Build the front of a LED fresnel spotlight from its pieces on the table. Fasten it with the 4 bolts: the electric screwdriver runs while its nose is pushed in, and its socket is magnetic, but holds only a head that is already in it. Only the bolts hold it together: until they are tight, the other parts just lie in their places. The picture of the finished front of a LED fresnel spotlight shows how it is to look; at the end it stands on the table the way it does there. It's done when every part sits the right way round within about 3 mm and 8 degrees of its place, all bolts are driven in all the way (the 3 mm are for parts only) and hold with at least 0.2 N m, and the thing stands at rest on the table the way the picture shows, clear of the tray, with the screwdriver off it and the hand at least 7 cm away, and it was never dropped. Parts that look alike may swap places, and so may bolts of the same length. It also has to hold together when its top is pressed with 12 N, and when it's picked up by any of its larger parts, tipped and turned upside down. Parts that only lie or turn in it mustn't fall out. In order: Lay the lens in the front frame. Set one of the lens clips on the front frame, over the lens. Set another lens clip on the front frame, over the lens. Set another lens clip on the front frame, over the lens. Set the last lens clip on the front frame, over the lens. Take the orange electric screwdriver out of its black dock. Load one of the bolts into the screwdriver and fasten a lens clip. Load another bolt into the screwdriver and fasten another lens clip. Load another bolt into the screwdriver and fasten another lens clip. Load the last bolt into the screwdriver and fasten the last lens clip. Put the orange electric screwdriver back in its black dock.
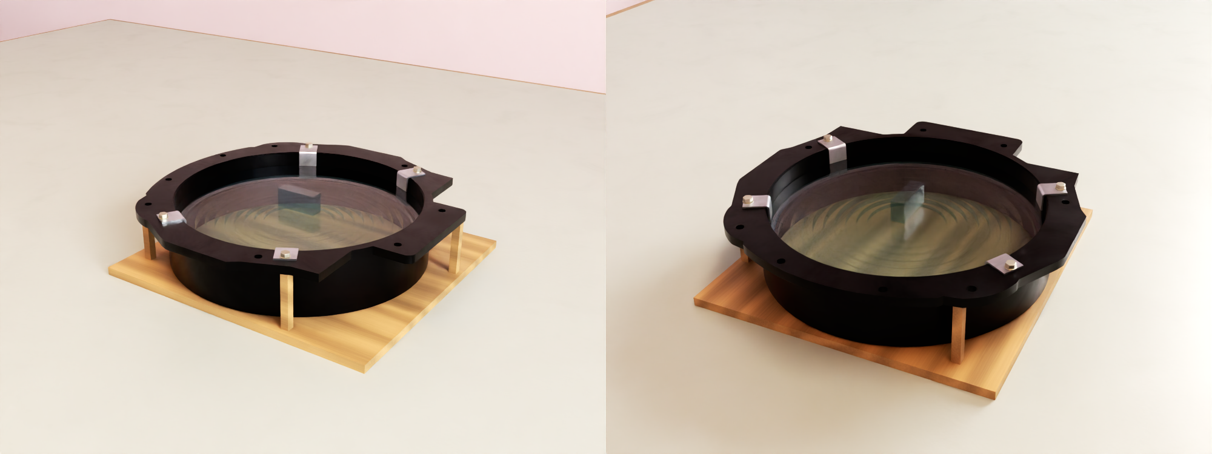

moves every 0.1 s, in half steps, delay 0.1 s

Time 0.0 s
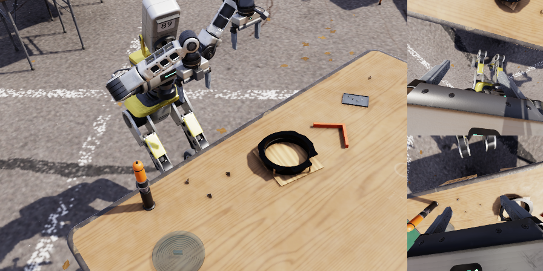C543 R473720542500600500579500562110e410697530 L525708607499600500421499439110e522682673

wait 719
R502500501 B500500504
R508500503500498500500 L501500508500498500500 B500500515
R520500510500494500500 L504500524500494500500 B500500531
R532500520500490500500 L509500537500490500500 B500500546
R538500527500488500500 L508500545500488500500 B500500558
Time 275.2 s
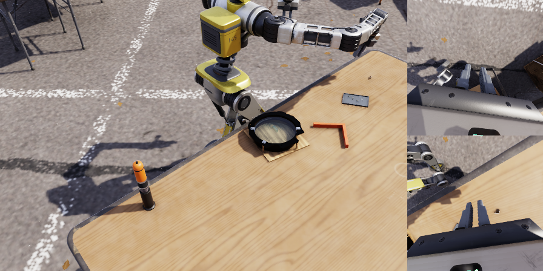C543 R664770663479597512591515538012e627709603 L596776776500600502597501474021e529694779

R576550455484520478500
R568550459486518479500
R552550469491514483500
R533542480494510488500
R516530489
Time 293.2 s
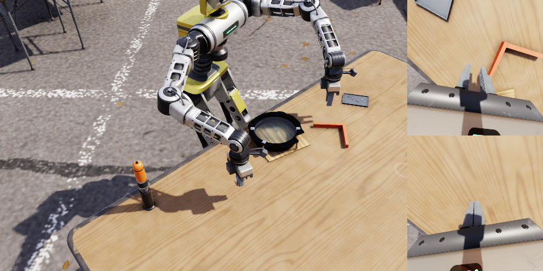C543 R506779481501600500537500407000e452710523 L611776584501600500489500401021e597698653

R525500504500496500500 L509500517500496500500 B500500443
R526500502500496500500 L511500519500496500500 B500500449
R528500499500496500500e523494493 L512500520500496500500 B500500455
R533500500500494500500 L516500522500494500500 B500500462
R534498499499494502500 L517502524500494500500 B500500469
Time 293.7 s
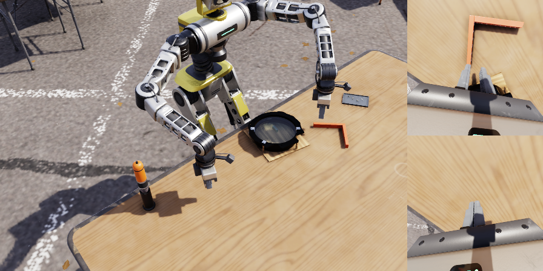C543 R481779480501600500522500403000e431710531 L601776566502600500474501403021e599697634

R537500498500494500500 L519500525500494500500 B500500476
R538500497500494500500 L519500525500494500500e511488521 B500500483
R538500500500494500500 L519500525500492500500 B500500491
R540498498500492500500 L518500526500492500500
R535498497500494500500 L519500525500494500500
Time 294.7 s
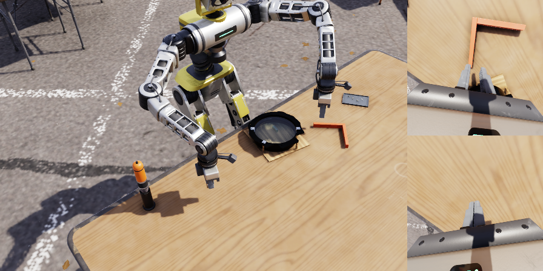C543 R483779480501600500523500403000e434711532 L602776568502600500476501403021e603695635

hold
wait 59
L500500500500500500505
R502496501500502500500 L492492501499504502500
R504488505501504498500 L479482504498510503500
R509482515504510495500 L461466508494518505497
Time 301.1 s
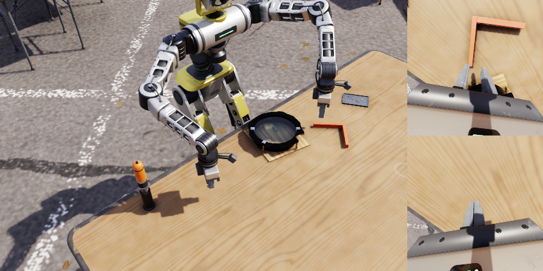C543 R484778481501600500522500403000e434711532 L600775568501600500474500404026e603694635

R516480522506520492500 L444454510491524505500
R522480530507528491500 L433448511489528507500
R525482537510532490500 L427446512491532508500
R526484541511532489500 L426448513489532507500
R529486541513534487500 L423450514489532507500
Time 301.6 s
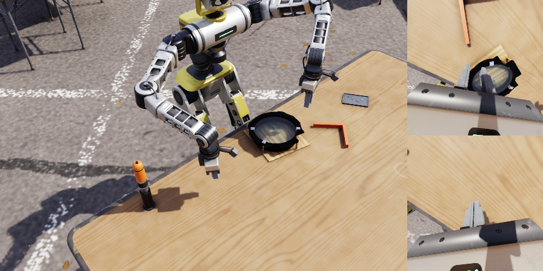C543 R489773488510599506500506400000e431709533 L584762571494599491451490414023e605688642

R528486542514534488500 L421454514487532507500
R526488541515532491500 L419456513487532507500e497476513
R526488541515532491500 L418460514488530506500
R526488541517532491500 L415462515486530505500
R526488541517532491500 L421474514486528505500
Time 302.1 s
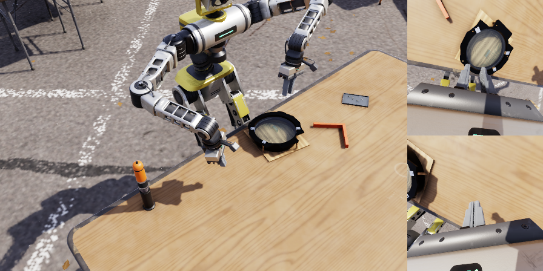C543 R497770500522596514471520406000e426709534 L562750575485597482429477434023e605681646

R526488541516532492500 L431488510488524503500
R526490541518532494500 L449508503492516501500
R528490539521532493500 L467526497496510502500
R526490541521532493500 L482532494
R528490542521530493500 L493524492
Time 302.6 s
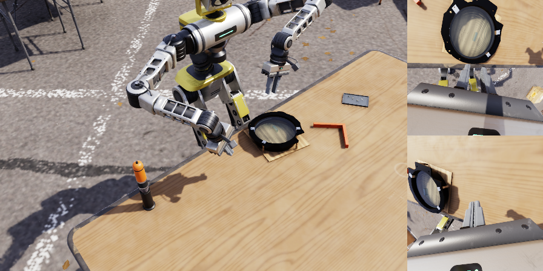C543 R504767511534591521447538424000e423710535 L547751576480595477419471449023e604681643

R528492542522530494500 L498512496
R526492541524530496500
R526490541524530496500e493496502
R528492542524528496500 L500500500e499494502
R529492541524528496500
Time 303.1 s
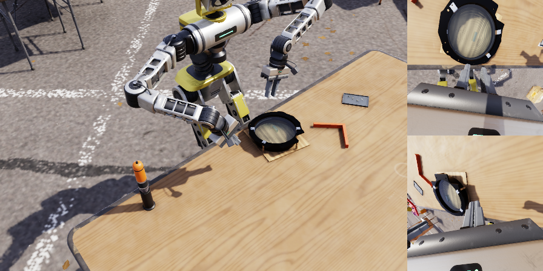C543 R510764521544585528432552449000e421710536 L547754576480595477419470449023e603683641

R528494542525528497500
R526494541527526498500
R526494541527526498500
R528494542527526498500
R528496542527524498500
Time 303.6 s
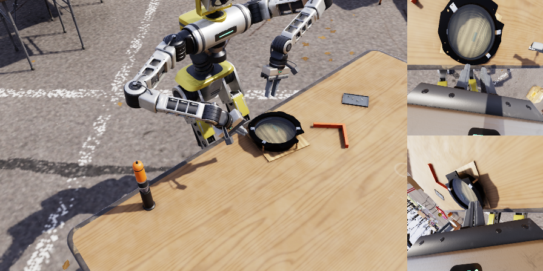C543 R519762533556575535424563485000e420711537 L547753576480595477420470449023e603682641

R526496541528524499500
R526496541528524499500
R526496541528522499500
R526498541530522501500
R526498541530522501500
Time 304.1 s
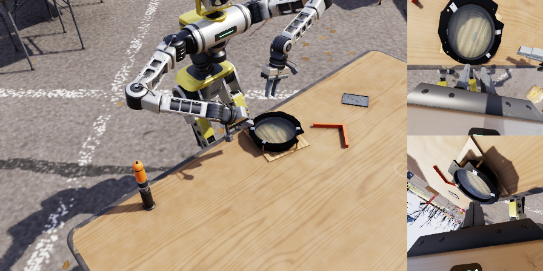C543 R526761545564565541424562520000e421713537 L547753576480595477420470449023e603682641

R526498541530520501500
R526498541532518502500
R526498541532518502500
R526500541533518500500
R525500540534518501500
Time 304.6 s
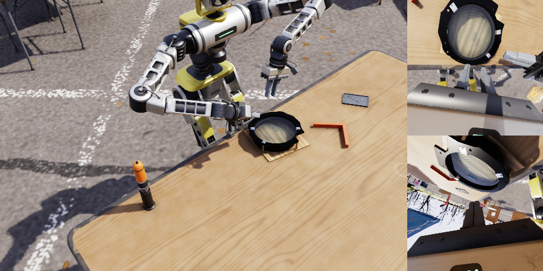C543 R534761556571553546430551551000e424716536 L547753576480595477420470449023e603682641

R525500540533516503500
R526502538533516503500
R526504541533516503500
R525504540535514504500
R523502538535512504500
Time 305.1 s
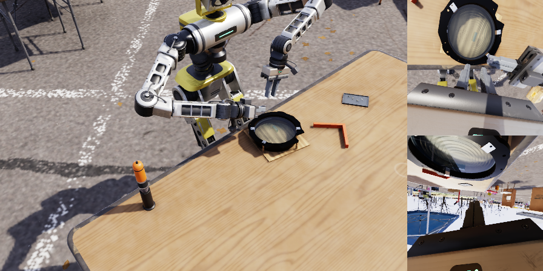C543 R541761567578540549439528574000e428720535 L547753576480595477420470449023e603682641

R524502534532512502500
R519502528524508501500
R512502520517504501500
R507502511510502500500
hold
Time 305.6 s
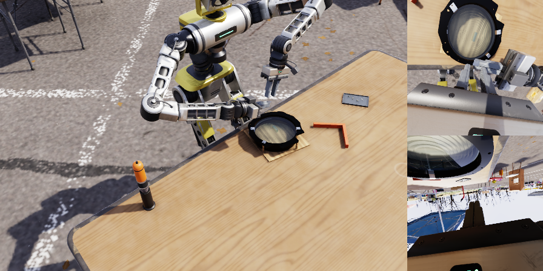C543 R545762574580530551444509582000e432727535 L547753576480595477420470449023e603682641

hold
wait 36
L498506499
L498512496
L496518495500500497500
L496520495
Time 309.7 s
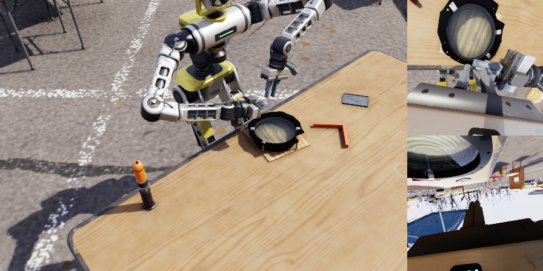C543 R546762574581529551444508583000e432727536 L547755575480595477420470449023e603683640

L496518495
L498514496
L498508499
hold
hold
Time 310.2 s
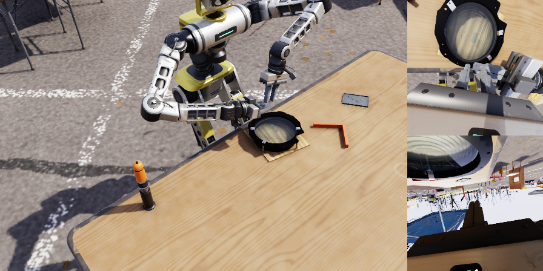C543 R546762574581529551444508583000e432727536 L546759574481595477419471449023e602684638

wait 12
L500500500500500500494
hold
L500500500500500500494
hold
L500500500501500498495
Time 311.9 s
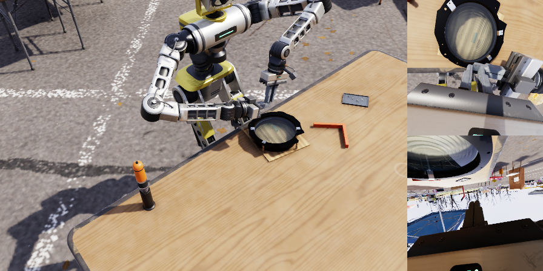C543 R546762575581529551444508583000e432728536 L546759574481595477419471449014e602684638

hold
hold
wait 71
R500500500500500500514
R500500500500500500512
hold
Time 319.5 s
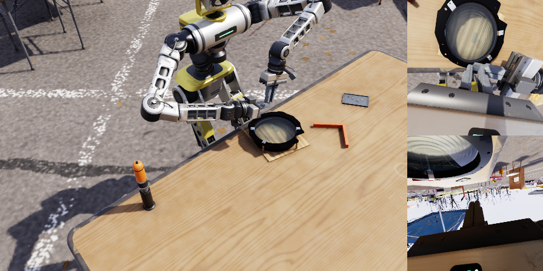C543 R546762574581529551444508583004e432728536 L546759574481596477419472448013e602684637

hold
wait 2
R497498498 L502496501
R492496497 L503488502
R486494492 L505480504502496501500
R477492484 L508476506503492502500
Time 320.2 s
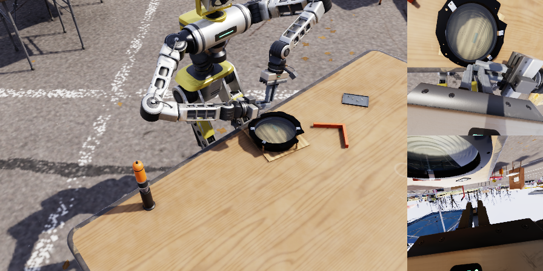C543 R545762574581529551444508583012e432727536 L546758574481596477419472449013e602684638

R471490482 L511480506505484504500
R469490481 L512492504508476503500
R474492485 L513504503509470502500
R481494488 L513510500510466503500
R489496494 L513512500509464505500e495494496
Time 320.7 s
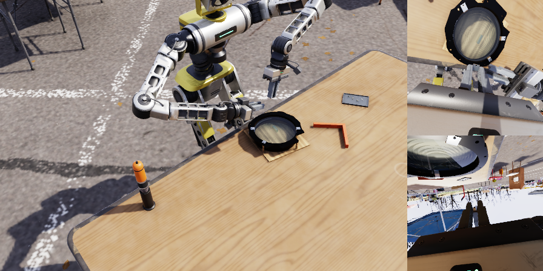C543 R538759570581529551445508583012e424725538 L549754576483596479430473434013e603682640

R497498498 L512514501509466505500
L512512501510466503500
L513512500510466503500
L513512500509466502500
L512512501509466502500
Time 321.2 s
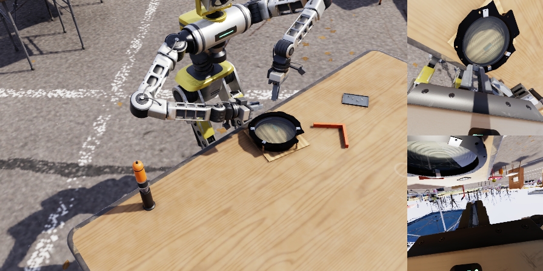C543 R537759569581529551444508583012e422724538 L552758576486598483457479412013e602681639

L510512500509466502500
L510512500509466502500
L512512501507464501500
L512512501507464501500e494492495
L510512500506466502500
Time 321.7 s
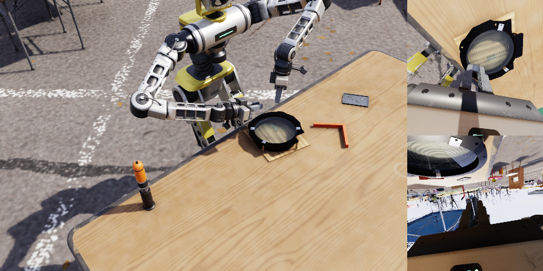C543 R537759569581529551444508583012e422724538 L556761576489599487488486402013e601681637

L510512500507466501500
L510514500507466501500
L510514500507466501500
L510512500507466501500
L510512500506466499500
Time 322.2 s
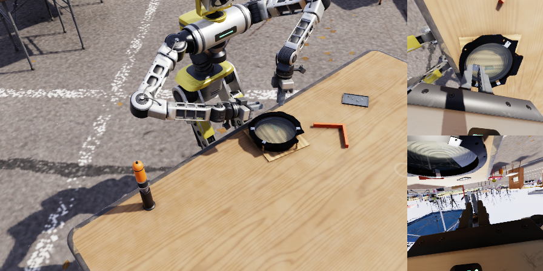C543 R537759569581529551444508583012e422724538 L558765576492599491521493402013e599680635

L510512500506466499500
L509512502506466499500e491492488
L509514502507466498500
L510512500505464496500
L510514500504464498500
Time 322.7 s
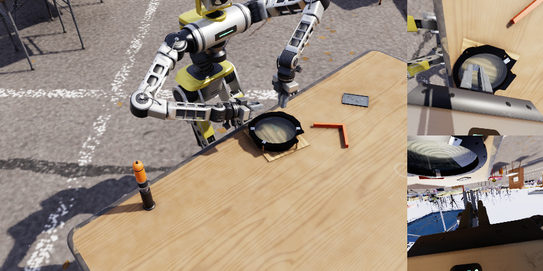C543 R537759569581529551444508583012e423724538 L561768576495600495551498414013e598679633

L512512501504466498500
L509514502506466499500
L508516499505468496500
L507522501505472496500
L504530501501480498500
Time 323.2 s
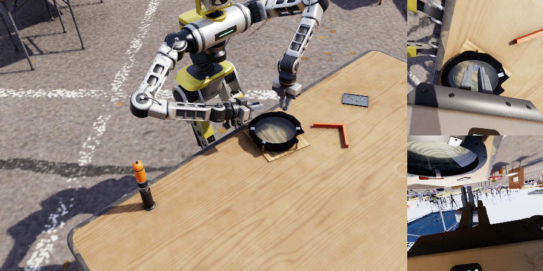C543 R537759569581529551444508583012e423724538 L563772576498600498574501433013e596680630

L503532500500488500500
L502526501
L500516500
hold
hold
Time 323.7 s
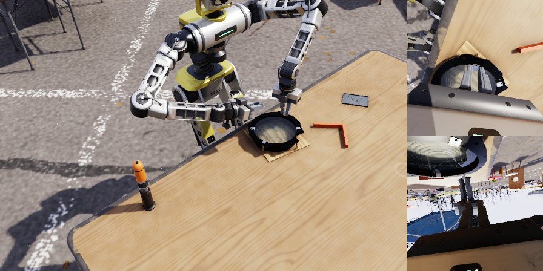C543 R537759569581529551444508583012e423724538 L564779577499600500583501444013e595684628

hold
hold
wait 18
L500504500501500498500
L499510502
L500514503501500498500
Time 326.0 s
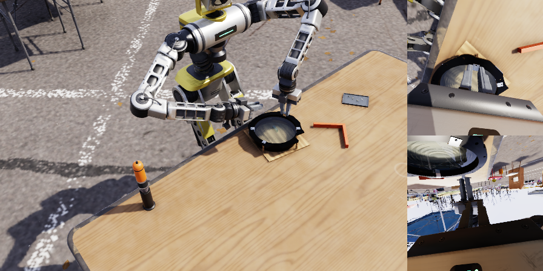C543 R537759569581529551444508583012e423724538 L564780576500600500582500443013e595684627

L502516501
L502516501e504518498
L500512503
L502506501e506514502
hold
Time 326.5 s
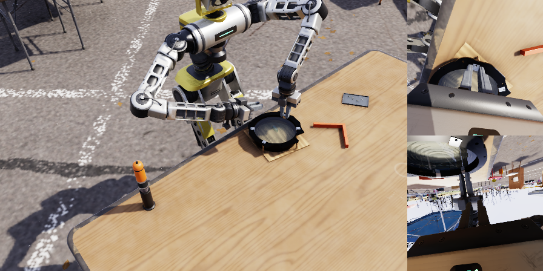C543 R537759569581529551444508583012e422724538 L564783577501600501582500443013e596687626

hold
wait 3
L500502500502500501515
L500502500502500501508
hold
hold
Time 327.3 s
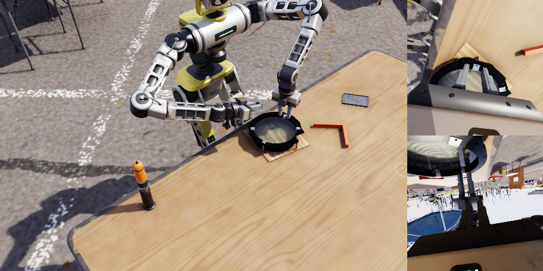C543 R537759569581529551444508583012e422724538 L564783577500600501582501443027e596688627

L500498500
L502492501
L500482500
L500474500
L500472500
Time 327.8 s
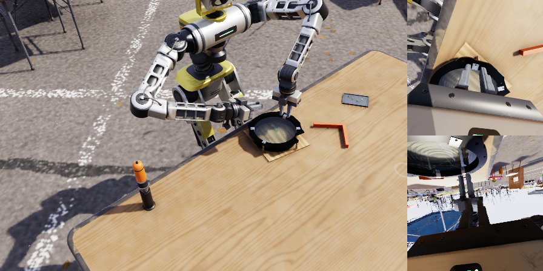C543 R537759569581529551444508583012e422724538 L565781577500600502582501443021e596687627

L500476500
L500486500
L500494500
hold
hold
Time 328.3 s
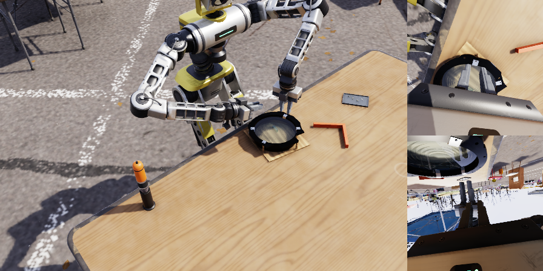C543 R537759569581529551444508583012e422724538 L565776577500600501582501443021e597684629

hold
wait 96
R495498496499500502540 L502500501500498500494
R487494490498500506540 L506498502500492500500
R474486478497502510540 L514498505498484499494
R455476460495502514518 L521496509500476497500
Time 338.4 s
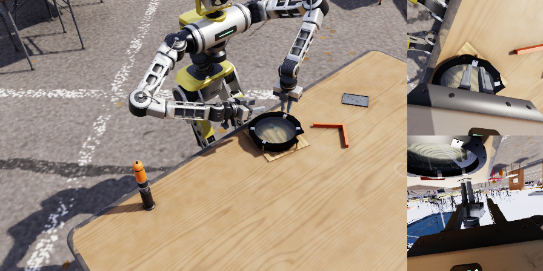C543 R535758567580532551444507583064e422722538 L566776577500600501585501447009e597684629

R442470447492502519500 L527494511500470500500
R436468440493502522500 L531492512500466500500
R434466438492502524500 L533494513500462500500e519506528
R431466439492502524500 L533494513500462500500
R431468439492502524500 L532496515500464500500
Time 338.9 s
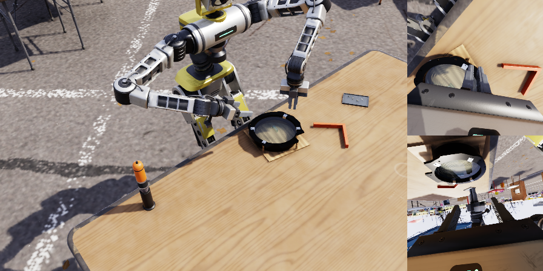C543 R520750554574548547445503584070e410711543 L573775580500600501596500472009e600683635

R431468439492504524500 L532496515500464500500e514502524
R428470436492504524500 L533496513500462500500e521516529
R426470435492502524500 L533496513501462498500
R426474435492502524500 L533498513501462498500
R426476435489504524500 L533498513500462500500
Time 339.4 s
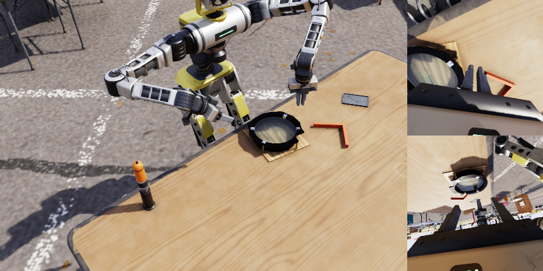C543 R501742537563567540448498585070e402706549 L581773584500600502600500507009e605685642

R427480438489504524500 L535498514500462500500e513510528
R427482438490504523500 L535498514498464499500e518522532
R425484437490504523500 L533498513498464499500
R424484435490504523500 L533498513500462500500
R421486436490506523500 L533500513500462500500
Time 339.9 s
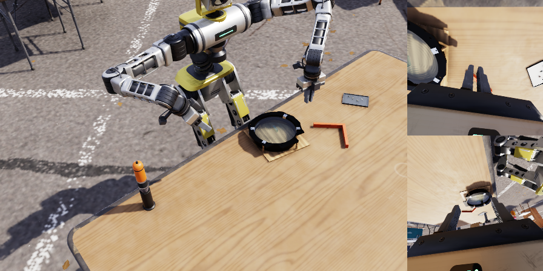C543 R478736518547583529453495588070e400704550 L591773588500600501589500545009e609688650

R421488436489506524500 L533500513500462500500
R420488433489504524500 L533500513500462500500
R420488433489504524500 L533500513501464498500e507510521
R420488433487506523500 L533502513501464498500e510520523
R420486433487506523500 L532502515500462500500
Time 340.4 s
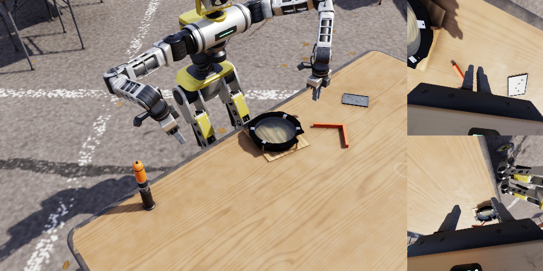C543 R456732501529594518459495591070e403703548 L600773591500600501568499573009e611689656

R422486434487504523500 L532502515500462500500
R419488434487504523500 L533502513500464500500
R419488434487506523500 L533502513500464500500
R422488434486506522500e525480484 L533504513500462500500
R431494442487504520500 L533506513500462500500
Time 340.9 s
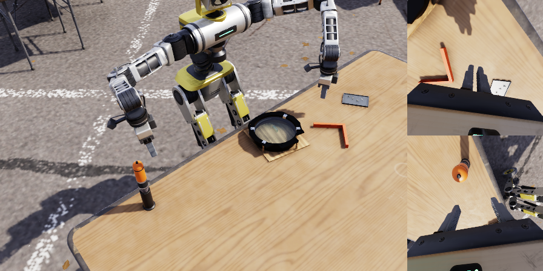C543 R434729483510599506465498594070e408701544 L609773595499600501538499592009e612692661

R446506455489502517500 L532504515500462500500
R465516470493502512500 L533504516500462500500e505516519
R482520484 L532504515500464500500
R495518494 L533506513501464498500
L531506512501462498500
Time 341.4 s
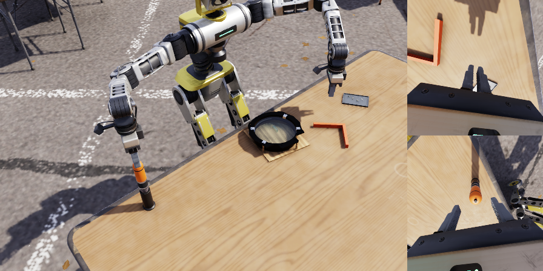C543 R424731474500600500468500595070e411698542 L618775599499600501504499600009e613694666

L533506513500462500500
L533506513498464499500
L533506513498464499500
L532506515500464500500
L533508513500464500500
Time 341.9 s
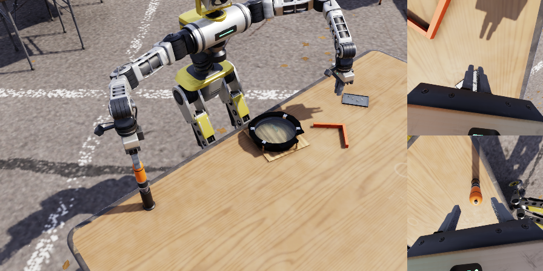C543 R424732474500600500468500595070e411699542 L627776602499600500469499595009e614696668

L531508512500462500500
L529508512500462500500
L530508513500464500500
L533510513500464500500
L531510512500462500500
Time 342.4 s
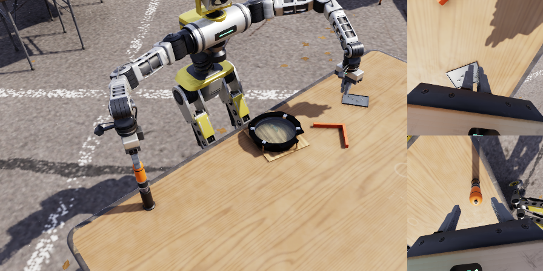C543 R424732474500600500468500595070e411699542 L636779606499600500438499578009e614698669

L531508512500462500500
L531508512500464500500
L531510512500464500500
L531512512501464498500e500516500
L527516511501468498500
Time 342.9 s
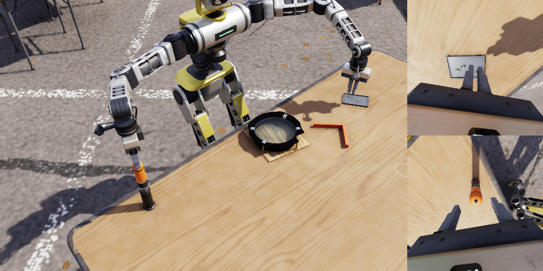C543 R424732474500600500468500595070e411699542 L645781609498600500414499552009e614700669

L523524510500476500500
L514526505498484499500
L506524502500492500500
L503518500500498500500
hold
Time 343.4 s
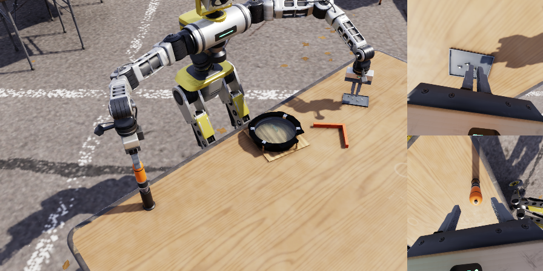C543 R424732474500600500468500595070e411699542 L649787611499600500407499537009e614704668

hold
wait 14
R500502500
R500512500
R499524502
R499542502
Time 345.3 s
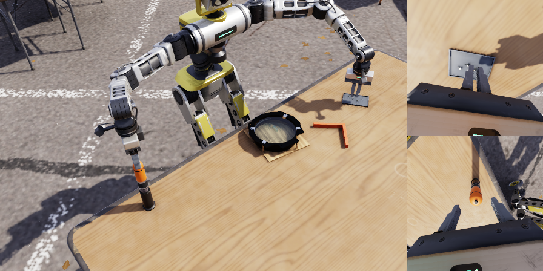C543 R424733474500600500467500595070e411700542 L649788611499600500407499537009e614705667

R499554502
R499554502
R498548503
R500542503
R500538500
